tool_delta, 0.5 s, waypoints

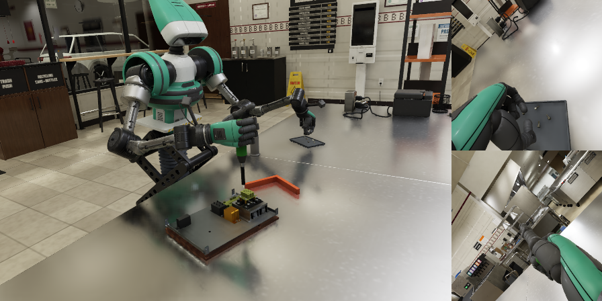R 77 223 904, 87 -6 48, 47 -11 -87, 0, tips 66 95 80, 22 46 77, 5 44 76, -11 41 75, -29 45 75. L 363 448 1459, -1 100 -1, -58 -1 -82, 4, tips 17 -33 106, 18 -62 108, 6 -43 74, -10 -40 66, -21 -39 59. Base. Camera 484, -2 32 95, 100 6 0

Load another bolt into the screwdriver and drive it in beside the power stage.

R487500504500499499500t499500500i500501497m500501497r500501498l500500499 L500500500500500500499t500500500i500500500m500500500r500500500l500500499 B500500500
